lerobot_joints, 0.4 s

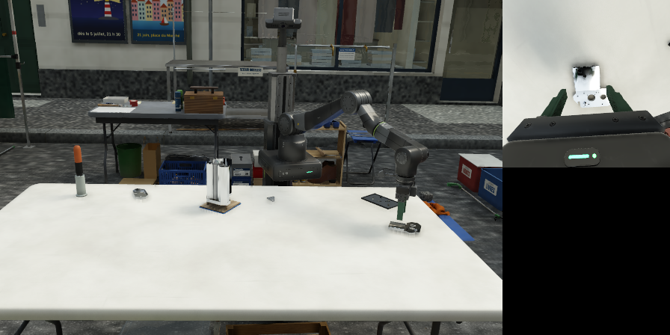R joints -20 74 32 -1 72 150, 780 190 825, 4 0 -100, -78 63 -3, 75. Torso joints 445. Base. Camera 2185 -789 1518, -92 25 -31, 25 97 2
{"j1.pos": -20.2, "j2.pos": 73.6, "j3.pos": 32.1, "j4.pos": -1.2, "j5.pos": 72.0, "j6.pos": 149.6, "grip.pos": 68, "t1.pos": 445.0, "forward.pos": 0.0, "left.pos": 0.0, "turn_left.pos": 0.0}

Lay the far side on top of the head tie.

{"j1.pos": -20.3, "j2.pos": 76.0, "j3.pos": 32.4, "j4.pos": -1.6, "j5.pos": 69.1, "j6.pos": 150.4, "grip.pos": 68, "t1.pos": 445.0, "forward.pos": 0.2, "left.pos": 0.2, "turn_left.pos": 0.0}
